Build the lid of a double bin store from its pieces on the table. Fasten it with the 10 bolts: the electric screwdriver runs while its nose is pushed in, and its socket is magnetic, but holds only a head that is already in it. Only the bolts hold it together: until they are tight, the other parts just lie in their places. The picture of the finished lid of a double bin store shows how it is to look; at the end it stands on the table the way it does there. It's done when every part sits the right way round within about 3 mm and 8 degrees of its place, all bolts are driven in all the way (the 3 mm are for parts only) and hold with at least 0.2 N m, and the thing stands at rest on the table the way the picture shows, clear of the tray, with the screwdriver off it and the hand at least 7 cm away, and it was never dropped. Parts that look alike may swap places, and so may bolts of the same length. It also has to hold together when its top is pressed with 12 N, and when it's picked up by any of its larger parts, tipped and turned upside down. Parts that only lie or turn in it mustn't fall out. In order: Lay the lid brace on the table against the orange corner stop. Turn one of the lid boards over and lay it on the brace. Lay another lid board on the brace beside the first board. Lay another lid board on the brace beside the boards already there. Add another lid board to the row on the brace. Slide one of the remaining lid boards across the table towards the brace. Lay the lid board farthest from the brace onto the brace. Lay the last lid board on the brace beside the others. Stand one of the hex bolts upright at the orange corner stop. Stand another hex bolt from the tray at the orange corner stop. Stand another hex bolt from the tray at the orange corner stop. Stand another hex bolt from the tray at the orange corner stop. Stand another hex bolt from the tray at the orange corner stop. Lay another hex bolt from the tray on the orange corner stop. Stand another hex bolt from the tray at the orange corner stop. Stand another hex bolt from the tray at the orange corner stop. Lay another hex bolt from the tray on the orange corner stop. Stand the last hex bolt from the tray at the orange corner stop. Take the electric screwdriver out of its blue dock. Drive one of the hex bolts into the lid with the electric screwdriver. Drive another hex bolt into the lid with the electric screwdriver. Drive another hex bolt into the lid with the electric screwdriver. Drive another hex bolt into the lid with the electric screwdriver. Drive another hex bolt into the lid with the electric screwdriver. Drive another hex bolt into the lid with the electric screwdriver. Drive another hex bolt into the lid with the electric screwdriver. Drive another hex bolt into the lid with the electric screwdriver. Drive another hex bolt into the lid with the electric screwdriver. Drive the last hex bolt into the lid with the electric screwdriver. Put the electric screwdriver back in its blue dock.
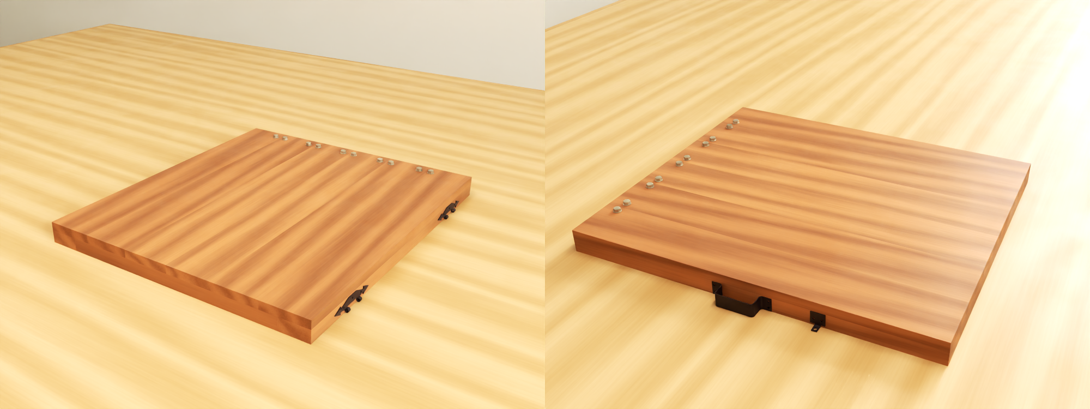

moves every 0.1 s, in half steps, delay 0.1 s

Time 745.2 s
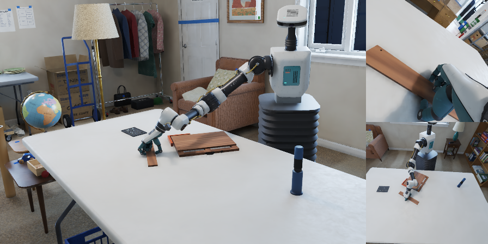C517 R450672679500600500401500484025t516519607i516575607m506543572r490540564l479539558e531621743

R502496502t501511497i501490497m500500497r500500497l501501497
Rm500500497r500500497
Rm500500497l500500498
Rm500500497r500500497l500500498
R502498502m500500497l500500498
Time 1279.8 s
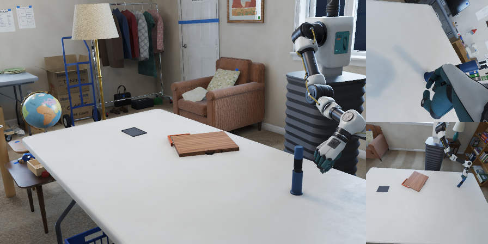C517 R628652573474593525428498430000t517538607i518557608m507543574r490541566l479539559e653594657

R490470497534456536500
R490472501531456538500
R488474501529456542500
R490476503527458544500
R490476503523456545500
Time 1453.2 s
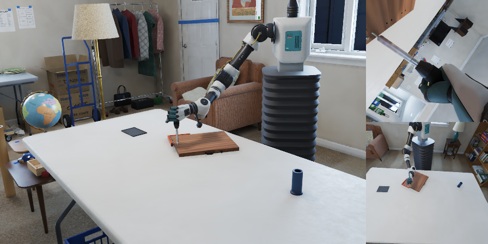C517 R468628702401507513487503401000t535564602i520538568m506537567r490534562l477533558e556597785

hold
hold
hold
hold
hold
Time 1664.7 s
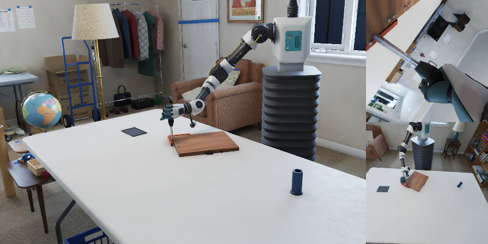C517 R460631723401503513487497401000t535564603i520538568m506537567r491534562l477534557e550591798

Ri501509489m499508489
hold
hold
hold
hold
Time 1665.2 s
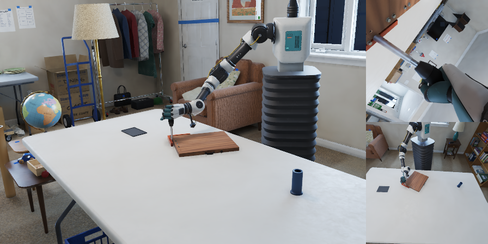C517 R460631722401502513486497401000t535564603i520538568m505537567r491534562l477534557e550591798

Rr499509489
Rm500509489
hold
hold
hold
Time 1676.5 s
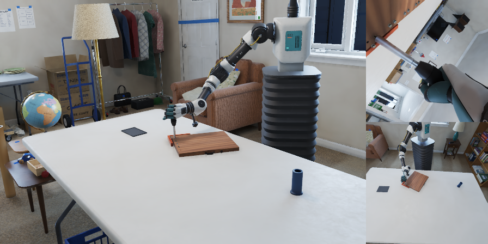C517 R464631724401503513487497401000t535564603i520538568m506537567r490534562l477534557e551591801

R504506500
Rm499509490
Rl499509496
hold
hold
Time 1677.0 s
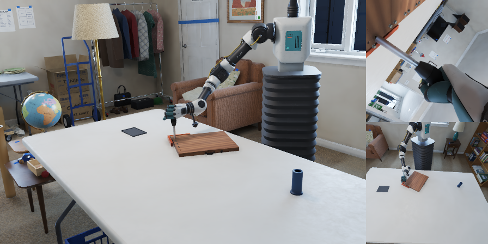C517 R464631724401503513487497401000t535564603i520538568m505537568r490534562l477534557e551591801

Rm500508489
hold
Rm501508489l500508495
hold
Rl500508494
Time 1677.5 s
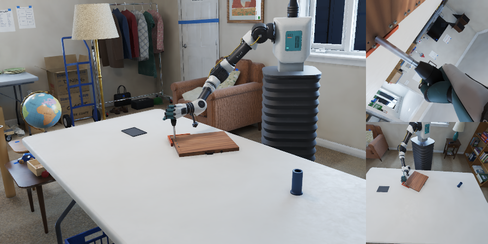C517 R464631724401503513487497401000t535564603i520538568m505537568r490534562l477534557e551591801

R504506500
hold
hold
hold
hold
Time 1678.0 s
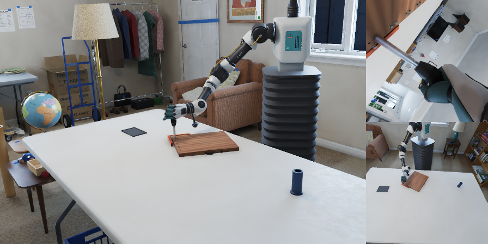C517 R463631724401503513487497401000t535564603i520538568m506537567r490534562l477534556e551591801

R504504500
hold
hold
Ri502509490
R504506500r500509490
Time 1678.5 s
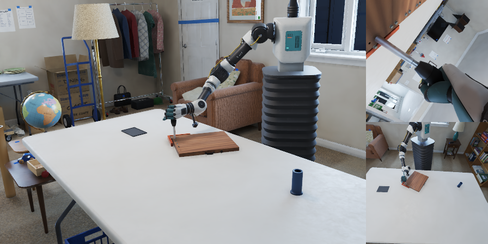C517 R463632724401503513487497401000t535564603i520538568m506537567r490534562l477534556e551591801

Rl501509495
hold
R504504502
hold
hold
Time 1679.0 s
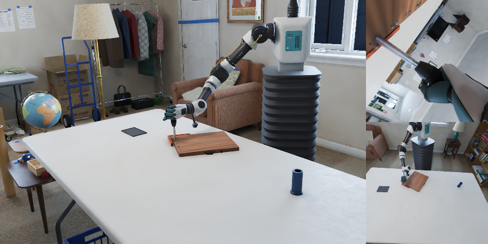C517 R464632724401503513487497401000t535564603i520538568m506537568r491534562l478534557e551591801

R504506500
Ri501509489
Rl499509495
Rr500508489
hold
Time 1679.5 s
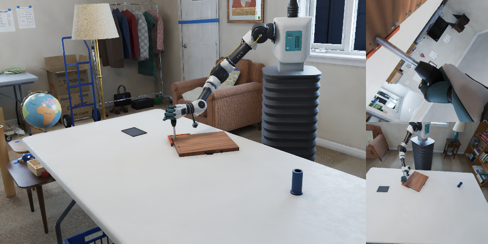C517 R463632724401503513487497401000t535564603i520538568m506537568r491534562l477534557e551591800

hold
hold
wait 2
Rr499508489
hold
hold
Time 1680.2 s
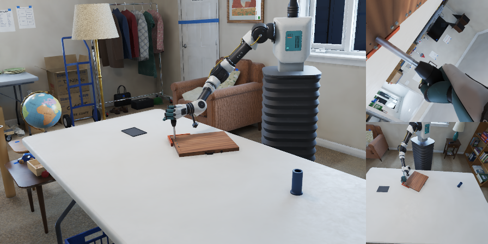C517 R463632724401503513487497401000t535564603i520538568m506537568r490534562l477534557e551591800

Rm500508489
R498504498502502498500
R488502495503500490500
R478504493507500480500
R469510490510502473500
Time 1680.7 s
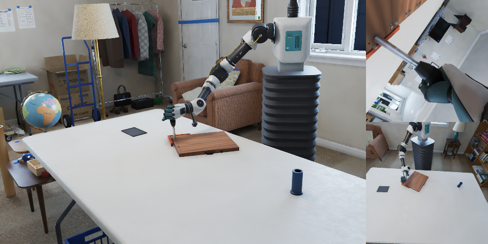C517 R461633723401511513487501401000t535564603i520538568m505537568r490534562l477534557e549590800

R467516488510502469500i501508489r500508488
R469518490510500469500
R473516492510500471500l500508495
R477514491508500475500
R488508495507500484500
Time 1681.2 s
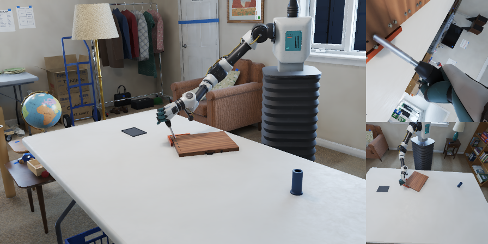C517 R453638721408535516488512401000t535564603i520538568m505537567r491534561l477534556e548589793

R498498496503500492500
R504492498r500509489
hold
hold
hold
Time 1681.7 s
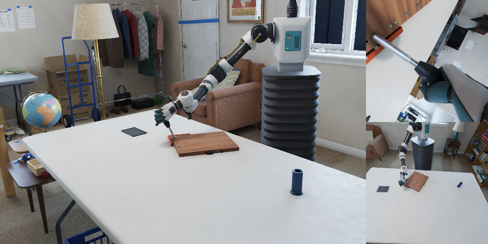C517 R452639720409538516488514402000t535564603i520538568m506537567r491534561l477534556e548589792

hold
hold
hold
Rm499509489
hold
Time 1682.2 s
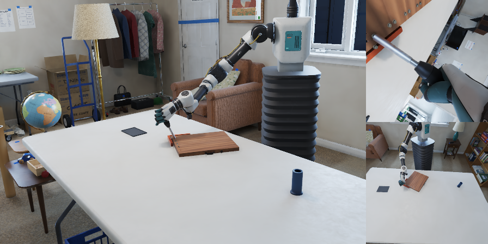C517 R452638720409537516489514402000t535564603i520538568m505537567r491534561l477534556e548589792

Rr499509490
hold
Rl500509496
hold
Rm500509489
hold
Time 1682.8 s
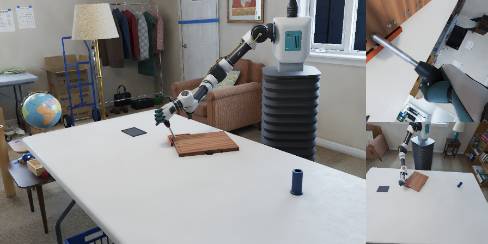C517 R452638720409538516488514402000t535564603i520538568m505537567r491534562l477534557e548589792

hold
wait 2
Rm501509489
hold
Ri501509489
hold
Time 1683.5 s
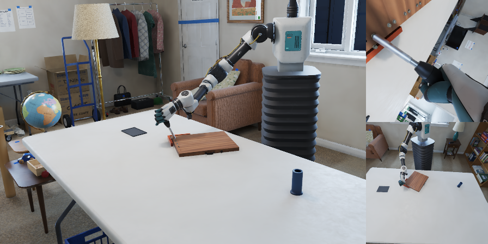C517 R452638720409538516488514402000t535564603i520538568m506537568r491534562l477534557e548589792

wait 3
Rl499508495
hold
hold
Rm500509490
hold
hold
Rl500509495
hold
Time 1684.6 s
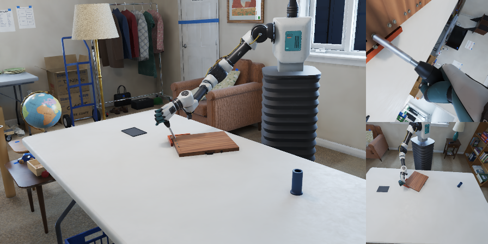C517 R452638720409538516488514402000t535564603i520538568m506537568r491534562l477534557e548589792

Rm499508489
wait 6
Rm500508489
R504488502500500500500l500509495
R508474503498500504500
R510466505497500510500
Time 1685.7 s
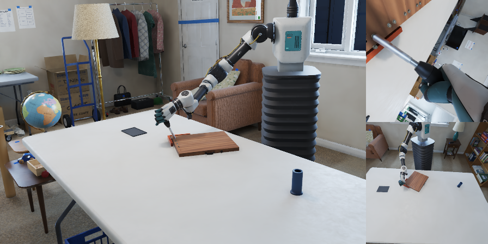C517 R452637720409537516488514402000t535564603i520538568m505537567r491534562l477534557e547588794

R511470509495500512500m501509489
R513476511495500514500
R517478513493500520500
R521478513494500524500
R523480515494500524500
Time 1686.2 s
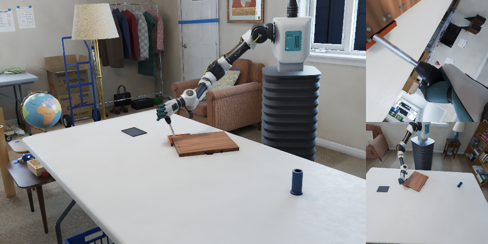C517 R455631723404524515487507401000t535564603i520538568m506537568r491534562l477534557e546586801

R523482515493500522500
R521484513493500520500
R519486511493500518500
R515490509495500516500
R513492509497500512500m500508489
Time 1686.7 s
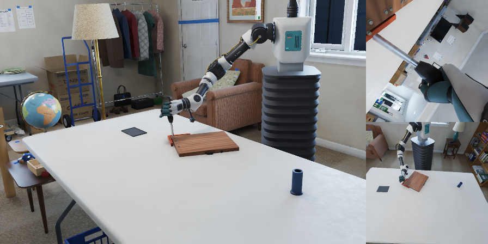C517 R459627726401507514486499401000t535564603i520538568m506537568r491534562l477534557e547586804

R508494505497500508500
R506496504498500504500
Ri502509489
R504496500
hold
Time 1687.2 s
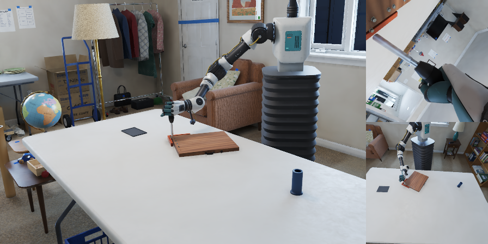C517 R461627727401501514486497401000t535564603i520538568m505537567r491534562l477534557e548587804

Rm499509489
hold
hold
hold
hold
hold
Ri501509489r500509489
Rm500509490
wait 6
Rm501508489
hold
hold
hold
hold
R502496498i501509490
R500498496
R500500494m500509489r499509489
R499500492
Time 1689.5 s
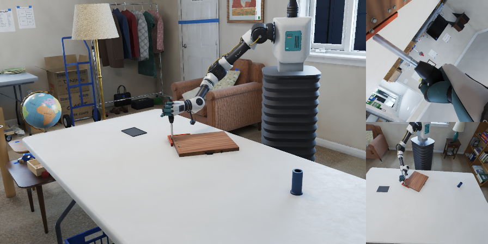C517 R460628727401501514486497401000t535564603i520538568m506537568r491534562l477534557e548588803

R501498492
R499498492
R500498494
R500500496m499508489
R502500498
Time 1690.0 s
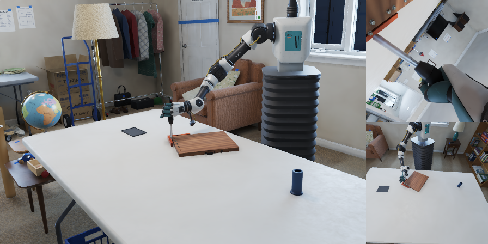C517 R460629725401501514486497401000t535564603i520538568m506537568r491534562l477534557e549589801

R502502498
R504502500i501509489
R504502500
hold
hold
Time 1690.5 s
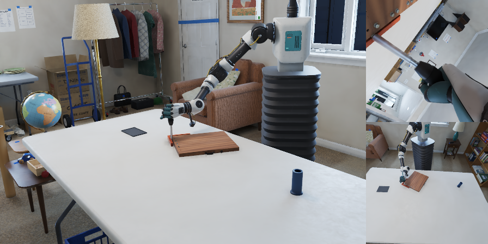C517 R460630725401501514486497401000t535564603i520538568m505537567r490534562l477534557e549589800

hold
hold
Rm500509490
hold
hold
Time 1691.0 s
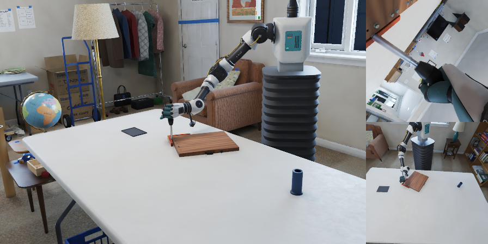C517 R460630725401502514486497401000t535564603i520538568m506537568r490534562l477534557e549589801

Rm501508489
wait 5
R502498500
R500500500
R500502500
R500506500
Rm500509489
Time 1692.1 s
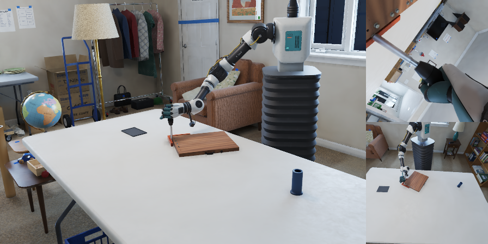C517 R459630725401502513486497401000t535564603i520538568m506537567r490534562l477534557e549589800

R502506500
hold
hold
hold
R504496500
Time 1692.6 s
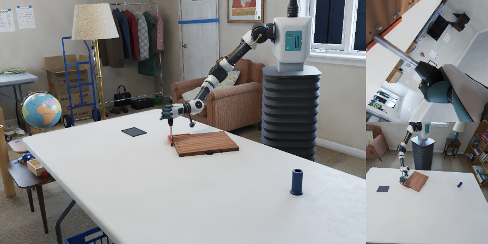C517 R459631725401503513487497401000t535564603i520538568m506537568r490534562l477534557e549590800

R506494500
R506494500
hold
Rm499509489
hold
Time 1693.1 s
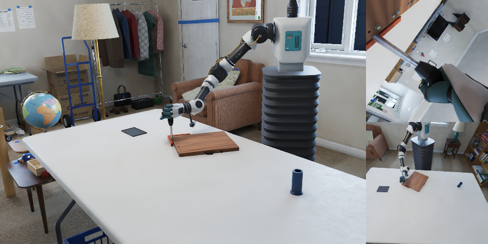C517 R460631725401502513486497401000t535564603i520538568m505537568r490534562l477534557e549590800

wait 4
Rm500509489
hold
hold
Rl500509496
Rm501509490
hold
hold
hold
Ri502508489
R504496500m500508489r500509489
R504492500
R502486500
R502480500
R504474500l499509495
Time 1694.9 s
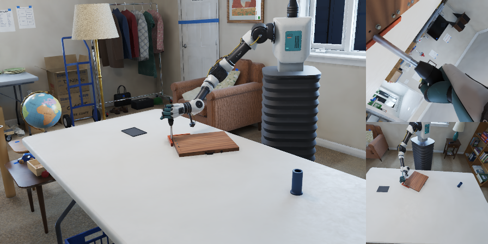C517 R460630726401502514486497401000t535564603i520538568m506537568r491534562l477534557e549589801

R504472500
R504470502
R514474507
R525480516i501509489
R531490520
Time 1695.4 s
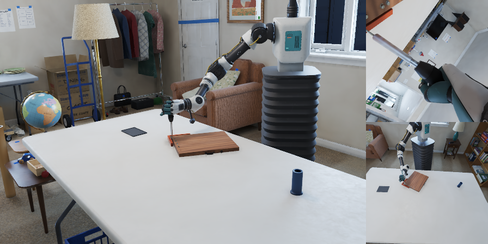C517 R461625727401502513486497401000t535564603i520538568m506537568r491534562l477534557e547585806

R531496520m499508489
R525502514
R515504509
R506502504
hold
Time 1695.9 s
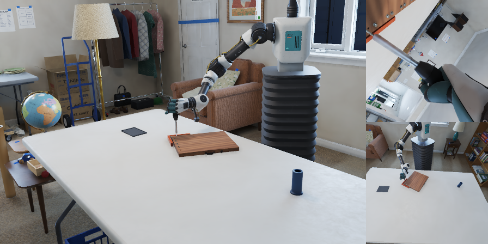C517 R467625731401502513487497401000t535564603i520538568m505537567r491534562l477534557e548584810

hold
Ri501509489
hold
Rm500508489l500509495
Rr499509490
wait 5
Rm501509489l500508494
hold
hold
Rr499509489
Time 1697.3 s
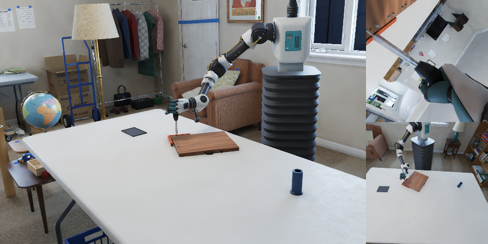C517 R467625731401501514486497401000t535564603i520538568m506537567r491534562l477534556e548584810

Rl500509495
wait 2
Rm500509489
hold
Rl500509496
hold
R502498498m499509489
R500498496
R498498494
R497496492
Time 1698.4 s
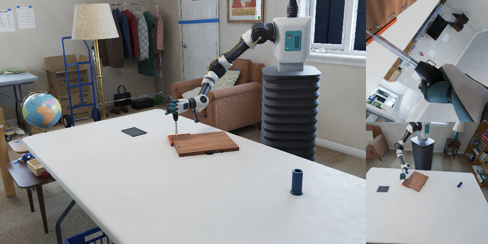C517 R466626730401501514486497401000t535564603i520538568m505537567r490534562l477534557e548585810

R497496492r500509490
R498496494
R498496494
R498496494
R497496492m500509489
